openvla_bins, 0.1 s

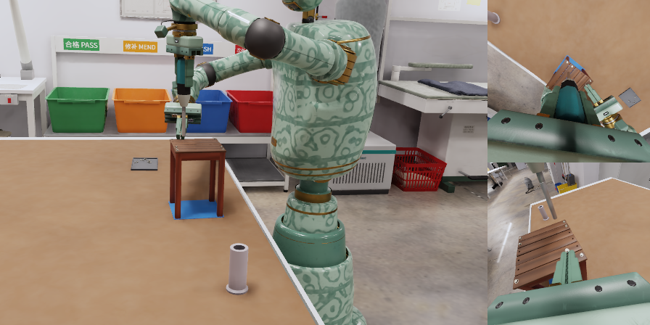R -187 -83 1570, 0 72 -69, -100 -4 -5, 2. L -161 -219 1425, -4 96 29, -63 -25 74, 34. Base. Camera 588, 5 -96 -28

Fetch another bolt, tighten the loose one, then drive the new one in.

128 128 128 128 128 128 1 126 128 127 128 128 128 0 128 128 128
